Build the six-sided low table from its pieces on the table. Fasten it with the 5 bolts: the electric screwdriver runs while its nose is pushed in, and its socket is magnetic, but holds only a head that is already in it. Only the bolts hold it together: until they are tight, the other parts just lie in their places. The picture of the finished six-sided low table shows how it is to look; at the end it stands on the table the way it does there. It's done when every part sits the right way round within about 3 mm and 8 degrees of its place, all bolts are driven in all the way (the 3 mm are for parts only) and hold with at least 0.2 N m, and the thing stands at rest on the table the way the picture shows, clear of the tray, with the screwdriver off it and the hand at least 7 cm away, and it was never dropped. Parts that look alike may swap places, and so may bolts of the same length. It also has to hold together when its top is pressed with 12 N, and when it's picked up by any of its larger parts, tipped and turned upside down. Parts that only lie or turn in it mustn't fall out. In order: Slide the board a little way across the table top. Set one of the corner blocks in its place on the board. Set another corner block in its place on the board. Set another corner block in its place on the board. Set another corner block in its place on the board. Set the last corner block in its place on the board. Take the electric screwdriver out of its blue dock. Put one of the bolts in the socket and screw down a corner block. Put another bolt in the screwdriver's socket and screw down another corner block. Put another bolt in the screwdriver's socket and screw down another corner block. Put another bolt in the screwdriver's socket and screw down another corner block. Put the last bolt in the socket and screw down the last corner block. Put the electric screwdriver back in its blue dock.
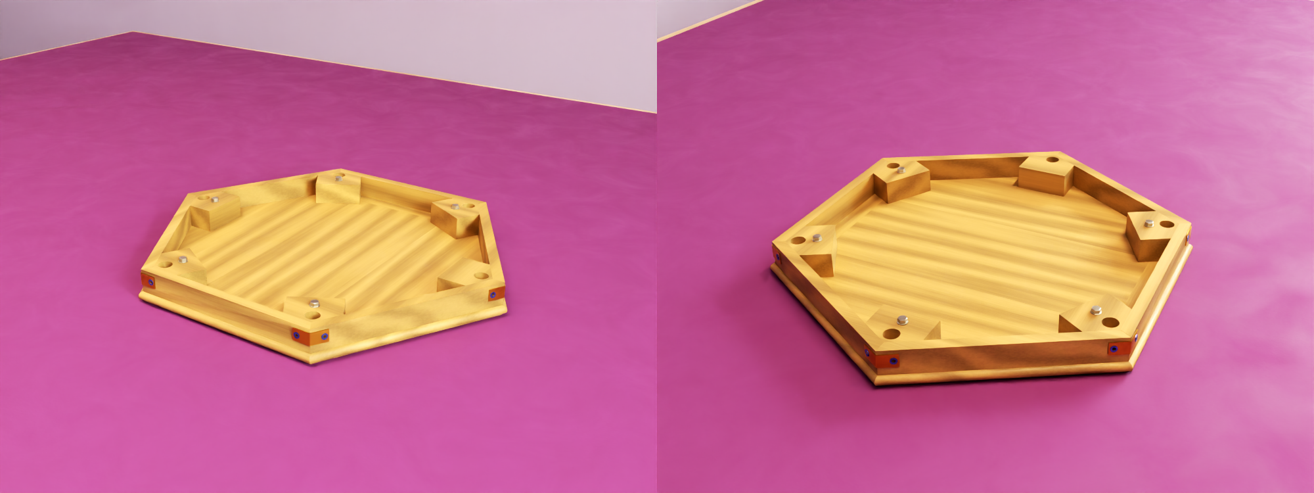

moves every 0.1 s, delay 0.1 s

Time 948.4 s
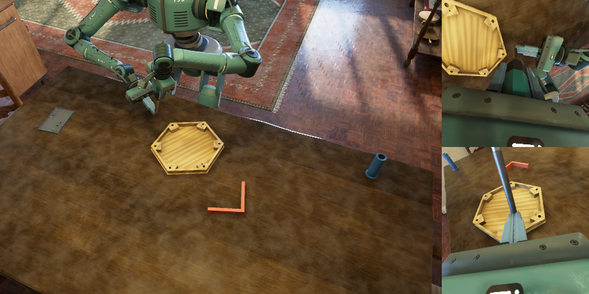C550 R436744498557545432424497435000e342713584 L443712494479595524443468576034e523682500

hold
R501498500
R501499500
R500500501
R500501500
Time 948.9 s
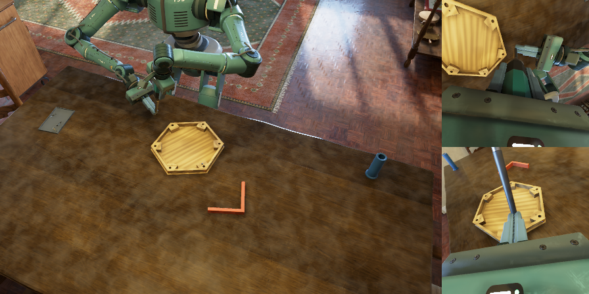C550 R436744498558545432424497435001e342713584 L443712494479595524443468576034e523682500

R500501500
hold
hold
hold
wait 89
R500499500500500500514
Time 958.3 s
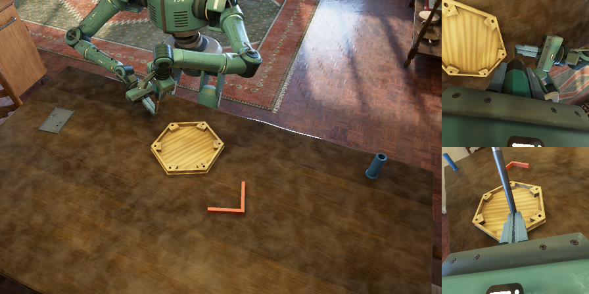C550 R436744498558544432424497435002e342713584 L443712494479595524443468576034e523682500

hold
hold
hold
hold
R499502501
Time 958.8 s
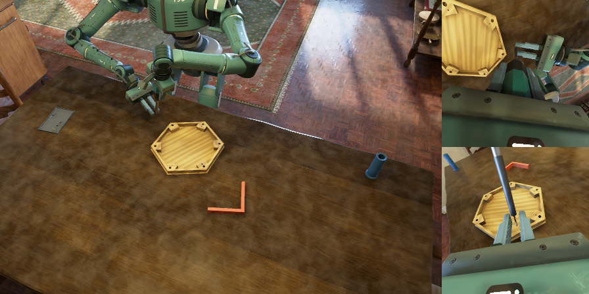C550 R436744498558544432425497434016e342713584 L443713495480595525443468576034e523682500

hold
R497501503
R495498506
R492496509
R490494511
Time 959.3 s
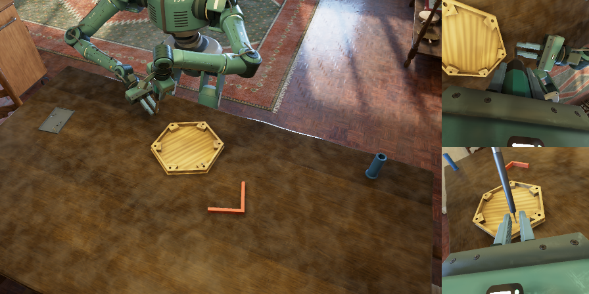C550 R435744499558544432424497435016e341713586 L443713495479595524443468576034e523682500

R490493511 L499499498499500499500
R492494510 L497501495497500497500
R496496506500501500500 L495504490494500495500
R501499501501502500500 L493508486491500492500
R510503496504505502500 L492513481489500490500
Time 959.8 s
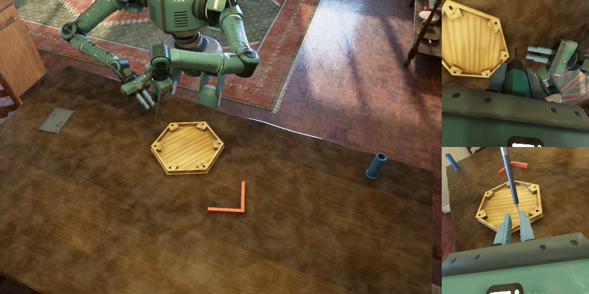C550 R431741504557545431424497435016e336710590 L442714492483596520442474577034e520681500

R517507492506507503500 L490516480488500489500
R526512488508511504500 L491520482489500490500
R530517485509513505500 L493521486491500492500
R533522484509515506500 L496518491494500495500
R532526484509515506484 L498514495497500498500
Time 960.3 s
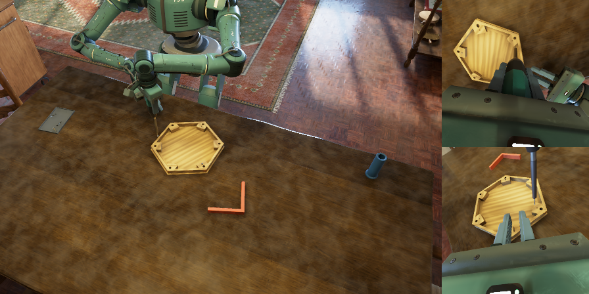C550 R440746499544555429415499447016e349720581 L438723483501600502440499580034e509680498

R530530486508514505500 L499508498
R527533487507513505500e550519486 L500505500
R521533490506510504500
R515530493504507503500
R508527497502504502500
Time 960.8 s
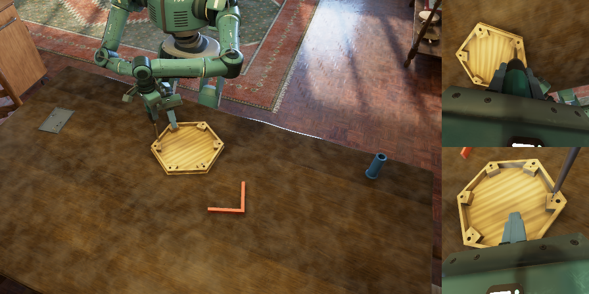C550 R453761492523567430406497466000e374730572 L437728482503600499440502580034e508681498

R504523499501502501500
R501518500
R501512500
R500508500
R500505500
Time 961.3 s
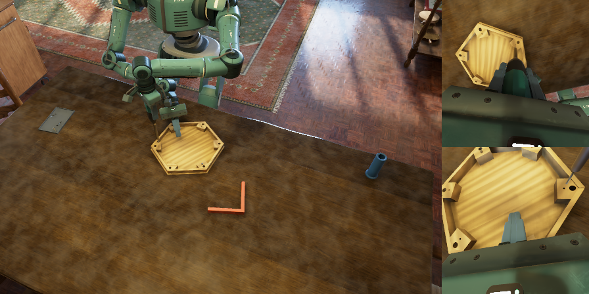C550 R456774490518570431404496471000e379733572 L437728482503600499440502580034e508681498

R500504500
R499505501
R499505501
hold
hold
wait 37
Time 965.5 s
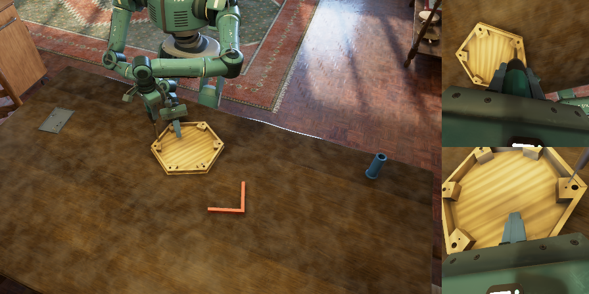C550 R457774490518569430404496471000e380733573 L438728482503600499440502580034e508681498

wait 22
L500500499
L500501499
L499502499
L499504499
L499506499
L499506499
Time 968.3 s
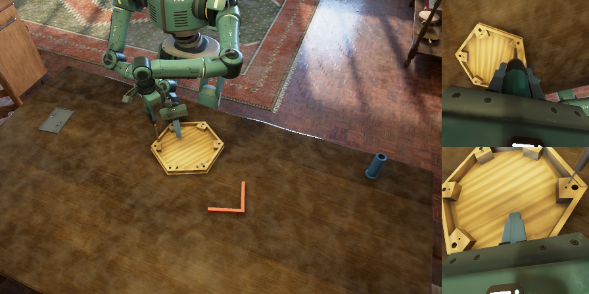C550 R457774490518569430404496471000e380733573 L437729482503600499440502580034e507682498

L499505499
L500503499
L500503499
L500502499
L500502500
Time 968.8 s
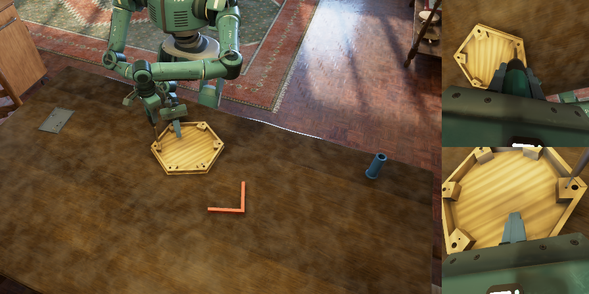C550 R457774490518569430404496471000e380733573 L437732481503600499440502580034e507683499

L500501500
hold
hold
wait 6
L500500500
L500502500
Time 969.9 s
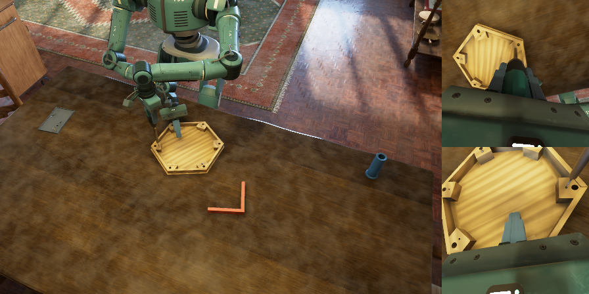C550 R457774490518569430404496471000e380733573 L437733481503600499440502580034e507683499

L500504500
L499505500
L499505500
L500505500
L500505500
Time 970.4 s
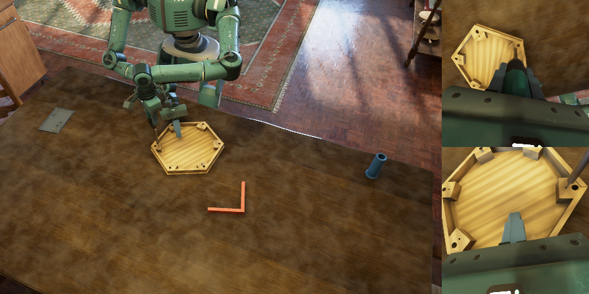C550 R457774490518569430404496471000e380733573 L437735481503600499440503580034e507685499

L500505500
L500505500
L500506500
hold
L500505499
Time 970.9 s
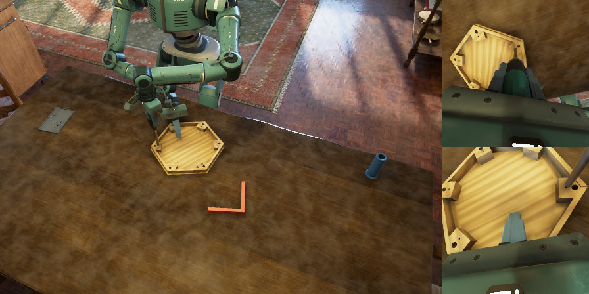C550 R457774490518569430404496471000e380733573 L437737481503600499440503580034e507686499

hold
L500505500
L500505500
hold
L500505500
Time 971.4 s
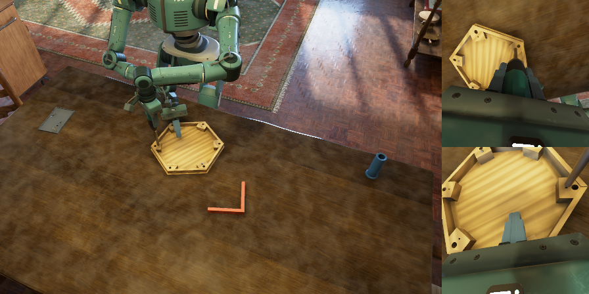C550 R457774490518569430404496471000e380733573 L437737481503600499440503580034e507686499

hold
L500506500
hold
hold
hold
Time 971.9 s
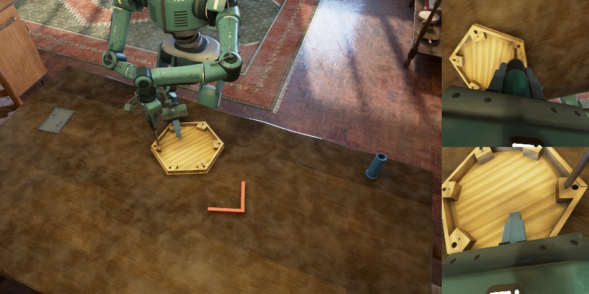C550 R457774490518569430404496471000e380733573 L437738481503600499440503580034e507686499

hold
hold
L500506499
hold
L500505500
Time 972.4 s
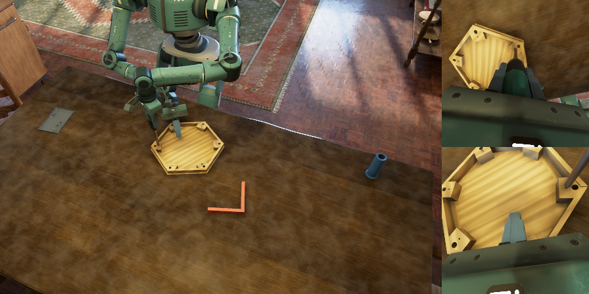C550 R457774490518569430404496471000e380733573 L437738481503600499440503580034e507686499

L500505500
hold
hold
hold
L500506500
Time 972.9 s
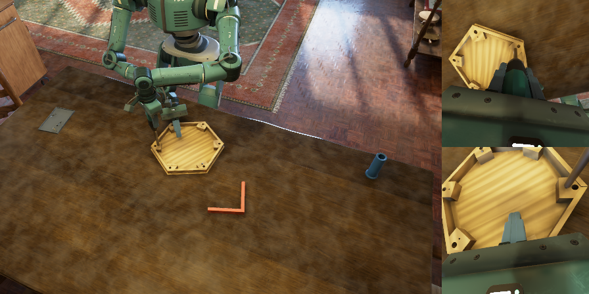C550 R457774490518569430404496471000e380733573 L437738481503600499440503580034e507686499

hold
hold
hold
hold
hold
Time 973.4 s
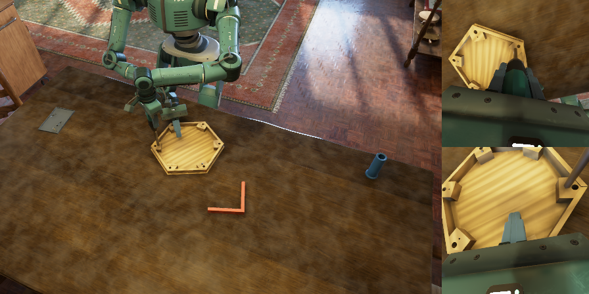C550 R457774490518569430404496471000e380733573 L437738481503600499440503580034e507686499

hold
hold
L500506499
hold
hold
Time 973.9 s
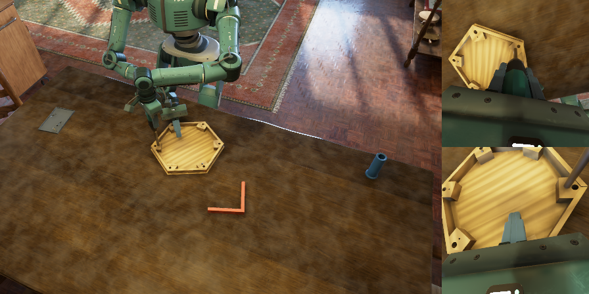C550 R457774490518569430404496471000e380733573 L437738481503600499440503580034e507686499

L500505500
hold
hold
hold
L500506500
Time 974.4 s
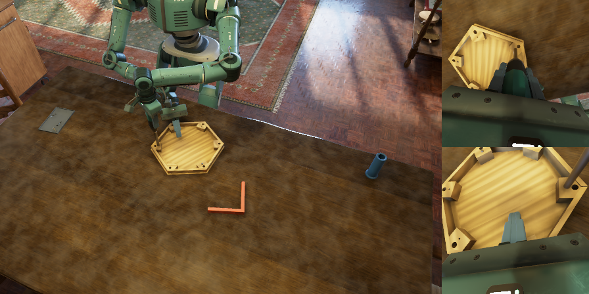C550 R457774490518569430404496471000e380733573 L437739481503600499440503580034e507686499

hold
hold
hold
hold
hold
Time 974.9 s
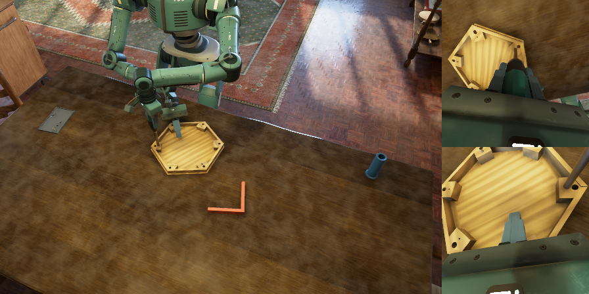C550 R457774490518569430404496471000e380733573 L437739481503600499440503580034e507686499

hold
hold
L500506499
hold
hold
